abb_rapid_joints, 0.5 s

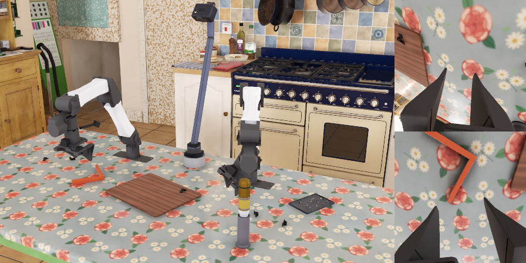R joints 1 30 68 87 90 0, 398 -294 880, -9 -1 -100, -2 100 -1, 75. L joints -22 5 112 67 62 -38, 303 337 836, 13 -46 -88, 28 87 -41, 44. Camera 1764 1012 1600, -83 -47 -32, -49 87 -1
T_ROB_R: MoveAbsJ [1.2,30.1,67.7,87.1,90.3,-0.1], vmax, fine, tool0;
T_ROB_R: g_MoveTo 75.0;
T_ROB_L: MoveAbsJ [-21.9,5.0,111.9,66.6,62.0,-37.6], vmax, fine, tool0;
T_ROB_L: g_MoveTo 43.8;

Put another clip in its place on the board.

T_ROB_L: MoveAbsJ [-37.2,6.0,111.7,67.3,53.5,-79.3], vmax, fine, tool0;
